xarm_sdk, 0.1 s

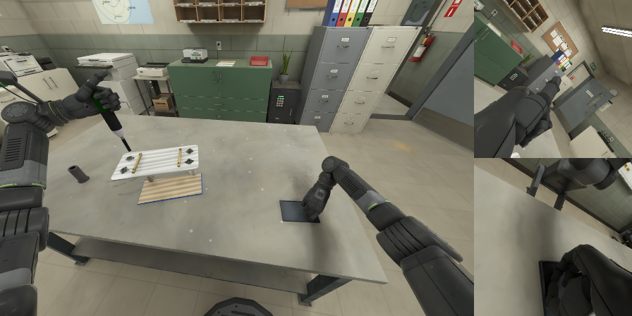R 491 -248 757, 3 6 -100, -87 50 0, 0, tips 18 40 105, 19 54 105, 6 44 69, -10 40 61, -21 40 55. L 538 436 1204, 5 -100 1, -99 -5 -11, 0, tips 65 -95 80, 22 -34 67, 5 -36 73, -11 -33 72, -29 -44 76. Base. Head 7 38. Camera 105 14 1375, 75 10 -65, 13 -99 -1
right.set_servo_cartesian([491.4, -248.5, 757.3, 179.7, 4.0, -120.0])
right.set_gripper_position(0)
right.move_thumb(17.7, 40.0, 104.6)
right.move_index(19.3, 54.2, 105.4)
right.move_middle(6.2, 43.8, 68.7)
right.move_ring(-9.8, 40.1, 61.0)
right.move_little(-20.8, 39.6, 55.0)
left.set_servo_cartesian([538.4, 436.5, 1203.5, -85.1, -83.5, 178.0])
left.set_gripper_position(0)
left.move_thumb(64.9, -95.2, 79.7)
left.move_index(22.1, -34.0, 66.9)
left.move_middle(5.4, -36.5, 73.0)
left.move_ring(-10.9, -33.3, 72.0)
left.move_little(-28.5, -43.5, 75.8)
base.move(0.0, 0.0, 0.0)
head.move(7.4, 37.7)

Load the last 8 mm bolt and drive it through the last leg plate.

right.set_servo_cartesian([491.3, -249.0, 755.3, 179.7, 4.0, -120.0])
right.move_thumb(18.0, 41.4, 103.9)
right.move_index(19.3, 52.2, 105.4)
right.move_middle(6.2, 43.8, 65.7)
right.move_ring(-9.8, 41.1, 58.0)
right.move_little(-20.8, 39.6, 53.0)
left.set_servo_cartesian([538.1, 436.3, 1204.2, -89.3, -83.5, 182.1])
left.set_gripper_position(5)
left.move_thumb(64.0, -95.7, 79.8)
left.move_index(22.1, -35.2, 62.2)
left.move_middle(5.6, -38.8, 68.8)
left.move_ring(-11.0, -34.6, 67.4)
left.move_little(-28.6, -43.3, 74.1)
